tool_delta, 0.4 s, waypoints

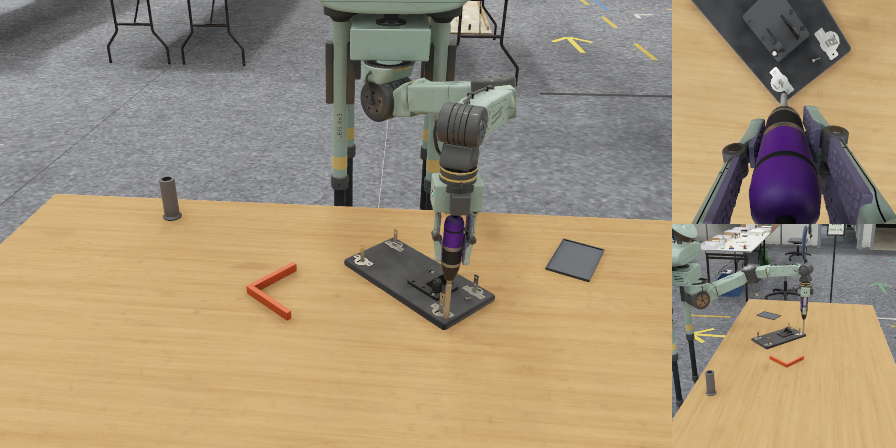R 207 617 976, 1 100 0, 100 -1 0, 36. Base. Camera 788, 0 50 87, 100 1 0

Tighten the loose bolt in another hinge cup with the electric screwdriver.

R502499499500500500485 B500500500
